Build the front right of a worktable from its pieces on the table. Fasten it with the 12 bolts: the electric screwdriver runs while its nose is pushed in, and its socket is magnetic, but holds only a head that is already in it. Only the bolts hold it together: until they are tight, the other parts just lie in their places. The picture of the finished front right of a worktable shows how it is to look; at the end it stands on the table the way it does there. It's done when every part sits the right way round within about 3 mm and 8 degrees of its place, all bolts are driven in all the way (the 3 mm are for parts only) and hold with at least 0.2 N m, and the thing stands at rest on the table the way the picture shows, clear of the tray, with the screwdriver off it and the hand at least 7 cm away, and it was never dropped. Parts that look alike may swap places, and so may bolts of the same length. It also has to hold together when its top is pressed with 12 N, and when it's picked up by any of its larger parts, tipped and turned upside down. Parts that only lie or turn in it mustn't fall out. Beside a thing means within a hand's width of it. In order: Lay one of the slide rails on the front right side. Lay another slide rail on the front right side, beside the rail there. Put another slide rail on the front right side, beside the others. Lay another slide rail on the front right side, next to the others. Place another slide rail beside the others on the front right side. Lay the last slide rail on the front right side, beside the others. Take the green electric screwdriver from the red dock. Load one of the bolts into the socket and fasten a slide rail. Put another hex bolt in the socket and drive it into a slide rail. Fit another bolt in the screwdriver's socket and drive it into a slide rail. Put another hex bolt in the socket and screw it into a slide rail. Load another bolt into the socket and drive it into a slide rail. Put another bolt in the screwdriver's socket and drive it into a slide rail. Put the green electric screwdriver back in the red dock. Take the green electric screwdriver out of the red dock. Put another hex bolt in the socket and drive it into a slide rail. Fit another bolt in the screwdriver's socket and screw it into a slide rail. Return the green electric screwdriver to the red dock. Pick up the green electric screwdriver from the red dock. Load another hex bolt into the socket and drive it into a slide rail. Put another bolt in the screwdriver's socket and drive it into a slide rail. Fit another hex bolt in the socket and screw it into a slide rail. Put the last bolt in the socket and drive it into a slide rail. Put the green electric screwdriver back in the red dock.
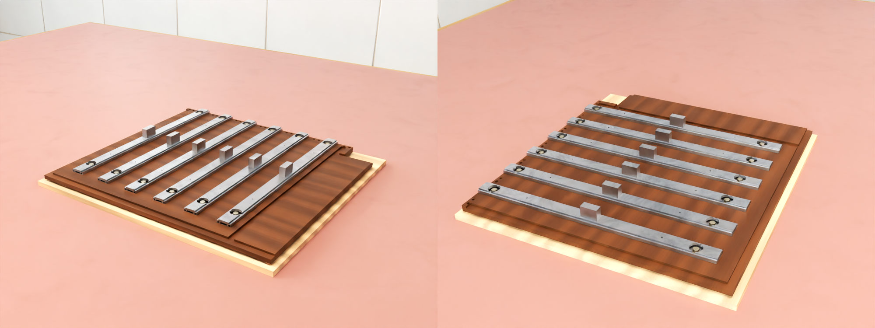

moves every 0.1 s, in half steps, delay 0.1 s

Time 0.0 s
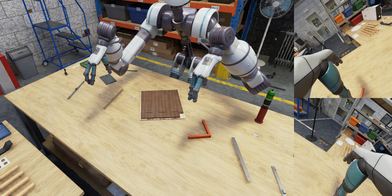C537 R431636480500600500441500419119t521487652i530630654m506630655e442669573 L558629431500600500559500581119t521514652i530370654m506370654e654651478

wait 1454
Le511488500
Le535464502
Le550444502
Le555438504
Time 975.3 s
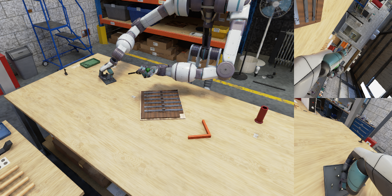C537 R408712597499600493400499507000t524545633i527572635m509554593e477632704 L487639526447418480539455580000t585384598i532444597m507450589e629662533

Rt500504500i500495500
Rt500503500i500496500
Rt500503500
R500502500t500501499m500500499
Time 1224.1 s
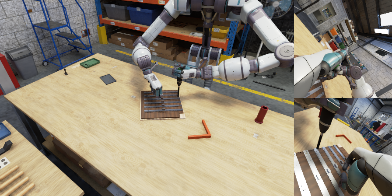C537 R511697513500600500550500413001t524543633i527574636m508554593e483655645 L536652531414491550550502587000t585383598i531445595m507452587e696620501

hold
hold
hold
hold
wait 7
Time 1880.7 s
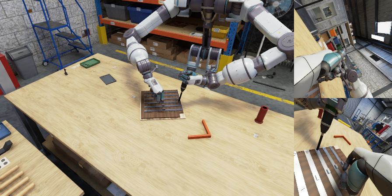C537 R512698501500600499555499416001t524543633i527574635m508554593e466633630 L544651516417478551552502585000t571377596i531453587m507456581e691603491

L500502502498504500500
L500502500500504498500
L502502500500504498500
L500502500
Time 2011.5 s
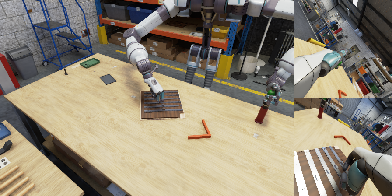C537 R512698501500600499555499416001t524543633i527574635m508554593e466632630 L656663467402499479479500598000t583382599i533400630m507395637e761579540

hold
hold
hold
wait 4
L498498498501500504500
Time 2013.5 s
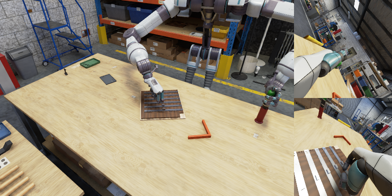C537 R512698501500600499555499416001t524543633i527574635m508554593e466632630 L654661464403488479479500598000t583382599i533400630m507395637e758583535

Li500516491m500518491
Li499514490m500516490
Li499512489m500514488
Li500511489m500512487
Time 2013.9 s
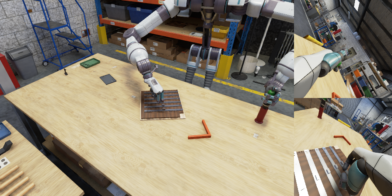C537 R512698501500600499555499416001t524543633i527574635m508554593e466632630 L654661464403487479479500598000t583382599i532418619m507415626e758583535

Li500510488m500511487
Li500501499m500509486
Li500498503m500509486
Lm500508486
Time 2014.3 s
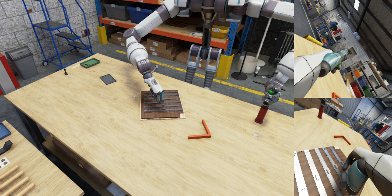C537 R512698501500600499555499416001t524543633i527574635m508554593e466632630 L654661464403487479479500598000t583382599i532426610m507430608e758583535

Li500501499m500502497
hold
Lm500501499
Li500502497m500501498
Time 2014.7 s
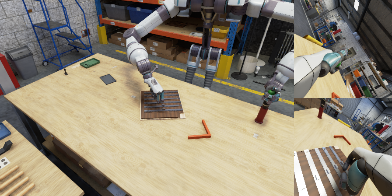C537 R512698501500600499555499416001t524543633i527574635m508554593e466632630 L654661464403487479479501598000t584382599i532426611m507433604e757583534

Li500503497
Li500503497m500501497
Li500502497
Li500502497
Lm500501497
hold
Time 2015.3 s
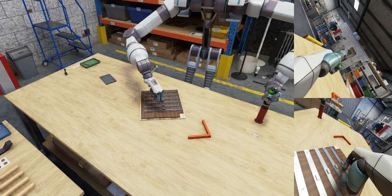C537 R512698501500600499555499416001t524543633i527574635m508554593e466632630 L654661464403487479479501598000t584382599i532429608m507434603e757583534

hold
Lm500501497
hold
hold
Lm500501497
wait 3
Lm500501497
hold
hold
L502496502
L503482503
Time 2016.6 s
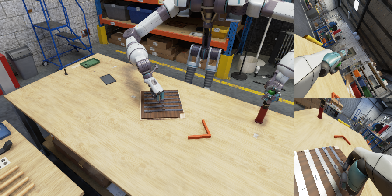C537 R512698501500600499555499416001t524543633i527574635m508554593e466632630 L654661464403487479479501598000t584382599i532429608m507435602e757583534

L503462503i500502497
L501444504m500501497
L501436504m500501497
L502436502
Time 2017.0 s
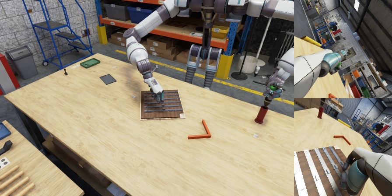C537 R512698501500600499555499416001t524543633i527574635m508554593e466632630 L654652464403486479479500598000t584382598i532430607m507436601e760580538

L504438501i500502498m500501497
L504436501
L504436501
L502436502i500502497m500501497e525480548
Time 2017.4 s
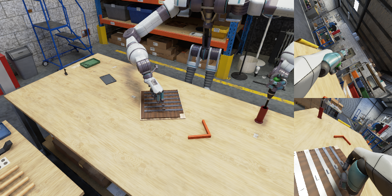C537 R512698501500600499555499416001t524543633i527574635m508554593e466632630 L654639464403486479479500598000t584382598i532431607m507436601e766574546

L500442502
L500452500
L500468498m500501497
L498484498i500502497
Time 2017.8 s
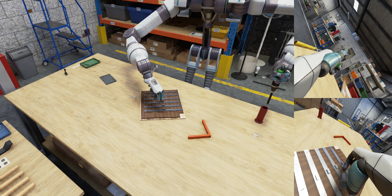C537 R512698501500600499555499416001t524543633i527574635m508554593e466633630 L654628464403487479479500598000t584383598i532432607m507437600e770570555

hold
Lm500501497
hold
L500500502499500496500
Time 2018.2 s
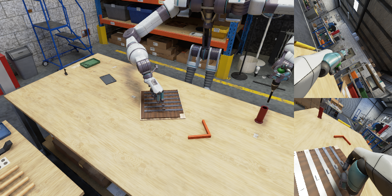C537 R512698501500600499555499416001t524543633i527574635m508554593e466633630 L654627464403487479479500598000t584383598i532433606m507439599e770570556

Lm500501497
L500498500i500502497
hold
Lm500501497
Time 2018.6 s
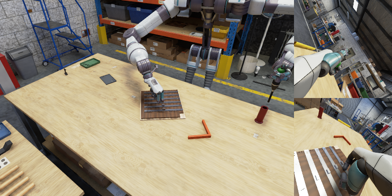C537 R512698501500600499555499416001t524543633i527574635m508554593e466633630 L654627464403488479479501598000t585383598i532433606m507440598e770570556

hold
hold
Lm500501497
hold
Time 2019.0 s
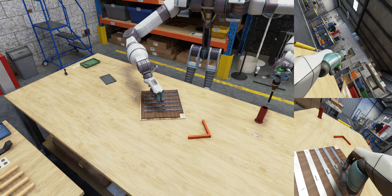C537 R512698501500600499555499416001t524543633i527574635m508554593e466633630 L654627464403488479479501598000t585383598i532434606m507440598e770570556

hold
Li500501497m500501497
hold
hold
Li500501497m500501496
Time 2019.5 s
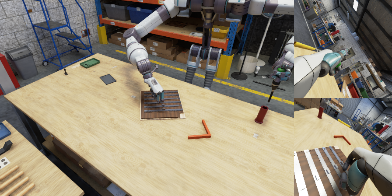C537 R512698501500600499555499416001t524543633i527574635m508554593e466633630 L654627464403488479479501598000t585383598i532434606m507441598e770570556

hold
hold
Li500501497
hold
hold
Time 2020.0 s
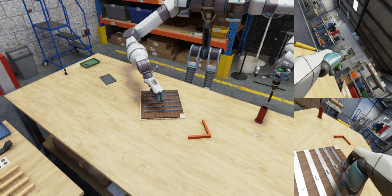C537 R512698501500600499555499416001t524543633i527574635m508554593e466633630 L654627464403488479479501598000t585383598i532435606m507442597e770570556

Li500501497
hold
hold
hold
hold
hold
Li500501497
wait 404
L496486501
L486474503502502500500
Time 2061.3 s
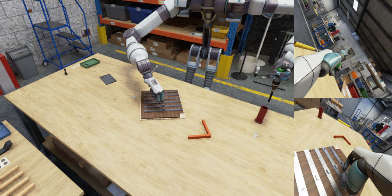C537 R512698501500600499555499416001t524543633i527574635m508554593e466633630 L654627464403488479479500598000t585383598i532435606m507442597e770570556

L457482510502506500500
L426502518500510502500
L411514522501514504500
L407518525503514503500
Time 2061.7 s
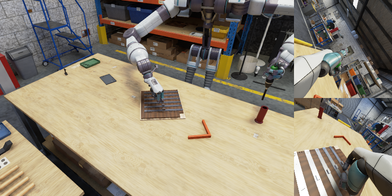C537 R512698501500600499554499416001t524543633i527574635m508554593e466633630 L643625467402486484484499599000t585383598i532435606m507442597e769571552

L405520531503514503500
L403524536501516504500
L403522536500516502500
L405520533500516502500e448532430
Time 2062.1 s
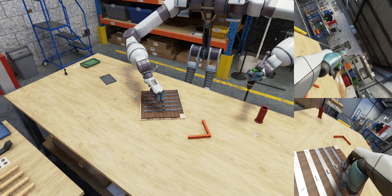C537 R512698501500600499555499416001t524543633i527574635m508554593e466633630 L623630474402482495496498600000t585383598i532435605m507442597e760578538

Re500498500 L405518533500516502500
L396516537500516502500e435532430
L396508539500516502500
L409526543502516500500
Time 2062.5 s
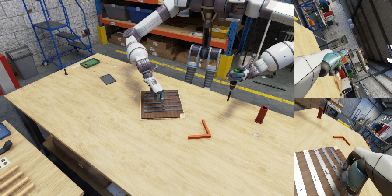C537 R512697500500600499554499416001t524543633i527574635m508554593e466632630 L602633482402479506507497600000t585383598i532435605m507442597e748585523

L409516543500516500500e437536446
L408514545500516498500
L408514545500516498500
L410510545498514498500e427530457
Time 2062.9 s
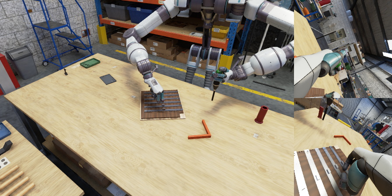C537 R512698501500600500554500416001t524543633i527574635m508554593e466633630 L582637492404478518519497598000t585383598i532435605m507442597e734593511

L412510546498514498500
L414510548498516498500e426528461
L414512548498516498500
L413508550498516498500e419528467
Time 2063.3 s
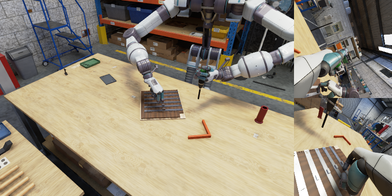C537 R512698501500600500555499416001t524543633i527574635m508554593e466632630 L563640502407477529530498595000t585383598i532435605m507442597e719600502

L411506550496516499500
L413510550495516497500e416524473
L421520548497514497500
L432528544498510498500e425528486
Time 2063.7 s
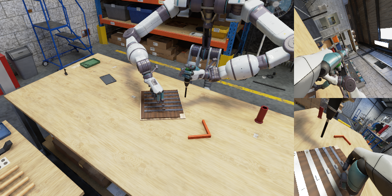C537 R512698501500600499555499416001t524543633i527574635m508554593e466633630 L544642514411477540541500591000t585383598i532435605m507442597e701607496

L459536529498506498500
L486536511
L502526502
hold
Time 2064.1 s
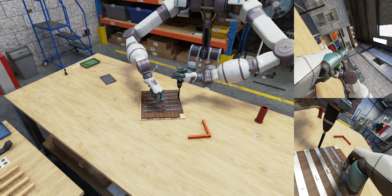C537 R512698501500600499555499416001t524543633i527574635m508554593e466632630 L536649519413478544545501589000t585383598i532435605m507442597e690613494

hold
hold
hold
hold
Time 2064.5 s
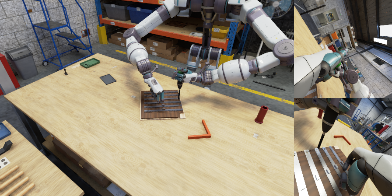C537 R512698501500600499555499416001t524543633i527574635m508554593e466632630 L537650519413478544545501590000t585383598i532435605m507442597e690613495

hold
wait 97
L500502502498500498500
L506514509494500501500
L511526514492500502500
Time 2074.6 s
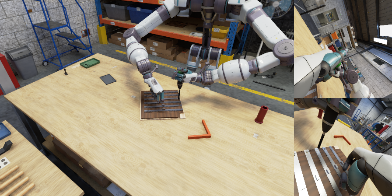C537 R512698501500600499555499416001t524543633i527574635m508554593e466632630 L537650519413478544545501590000t585383598i532435605m507442597e690613495

L508524510
L501512504
hold
hold
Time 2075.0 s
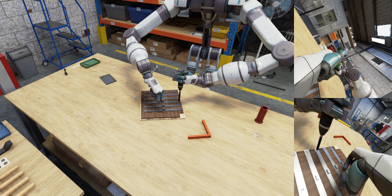C537 R512698501500600499555499416001t524543633i527574635m508554593e466632630 L538654521413478544544505590000t585383598i532435605m507442597e690616496

L500500500
hold
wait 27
L500500500
L498502498
